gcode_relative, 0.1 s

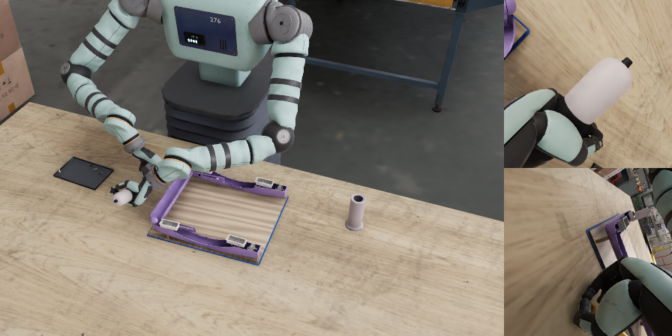R 397 -50 -1, 30 4 -95, -16 99 0, 0, tips 15 33 90, 16 43 91, 6 37 57. L 531 -87 64, 14 -99 -7, -39 -12 91, 0, tips 13 -32 102, 17 -37 103, 3 -36 101. Base. Camera 1477 688 1132, -71 -28 -64, -37 93 1

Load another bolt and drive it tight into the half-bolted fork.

T1 M100 (middle) 0.0 0.0 1.2
T2 G91 G1 X-1.2 Y-0.1 Z-0.4
